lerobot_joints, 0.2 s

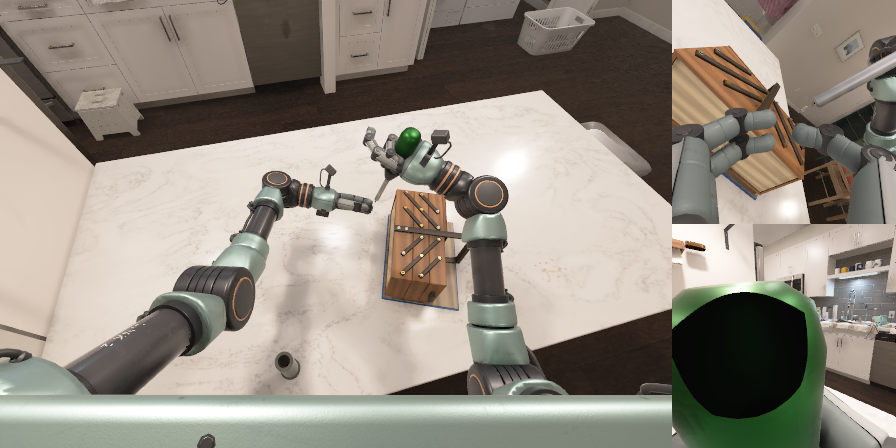R joints 9 4 105 91 -56 20, 574 -61 423, 51 83 20, 85 -53 4, 0, tips 0 6 136, 12 -30 59, -12 -31 60. L joints 36 -10 41 74 -87 36, 557 -88 213, -11 -98 -15, -68 -4 73, 13, tips 0 15 129, 12 -14 131, -12 -15 131. Torso joints 796. Base. Head 0 56. Camera 126 -1 785, 56 0 -83, 0 -100 0
{"right_j1.pos": 9.2, "right_j2.pos": 3.8, "right_j3.pos": 105.4, "right_j4.pos": 91.3, "right_j5.pos": -55.7, "right_j6.pos": 19.6, "right_grip.pos": 0, "right_thumb_x.pos": 0.0, "right_thumb_y.pos": 6.5, "right_thumb_z.pos": 136.4, "right_index_x.pos": 11.5, "right_index_y.pos": -30.5, "right_index_z.pos": 58.6, "right_middle_x.pos": -11.5, "right_middle_y.pos": -30.6, "right_middle_z.pos": 59.6, "left_j1.pos": 36.1, "left_j2.pos": -9.5, "left_j3.pos": 40.9, "left_j4.pos": 73.7, "left_j5.pos": -87.2, "left_j6.pos": 35.6, "left_grip.pos": 10, "left_thumb_x.pos": 0.0, "left_thumb_y.pos": 15.3, "left_thumb_z.pos": 129.0, "left_index_x.pos": 11.5, "left_index_y.pos": -14.5, "left_index_z.pos": 131.1, "left_middle_x.pos": -11.5, "left_middle_y.pos": -14.6, "left_middle_z.pos": 130.9, "t1.pos": 795.9, "forward.pos": 0.0, "left.pos": 0.0, "turn_left.pos": 0.0, "pan.pos": 0.1, "tilt.pos": 56.0}

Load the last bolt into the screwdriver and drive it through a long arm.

{"right_j1.pos": 8.2, "right_j2.pos": 4.6, "right_j3.pos": 108.4, "right_j4.pos": 89.2, "right_j5.pos": -55.4, "right_j6.pos": 22.7, "right_grip.pos": 0, "right_thumb_x.pos": 0.0, "right_thumb_y.pos": 14.8, "right_thumb_z.pos": 132.2, "right_index_x.pos": 7.5, "right_index_y.pos": 11.5, "right_index_z.pos": 20.8, "right_middle_x.pos": -7.5, "right_middle_y.pos": 11.3, "right_middle_z.pos": 20.4, "left_j1.pos": 35.9, "left_j2.pos": -8.2, "left_j3.pos": 41.5, "left_j4.pos": 73.5, "left_j5.pos": -87.4, "left_j6.pos": 34.9, "left_grip.pos": 15, "left_thumb_x.pos": 0.0, "left_thumb_y.pos": 20.3, "left_thumb_z.pos": 130.0, "left_index_x.pos": 11.5, "left_index_y.pos": -19.5, "left_index_z.pos": 131.1, "left_middle_x.pos": -11.5, "left_middle_y.pos": -19.6, "left_middle_z.pos": 130.9, "t1.pos": 796.0, "forward.pos": 0.0, "left.pos": 0.0, "turn_left.pos": 0.0, "pan.pos": 0.1, "tilt.pos": 56.1}
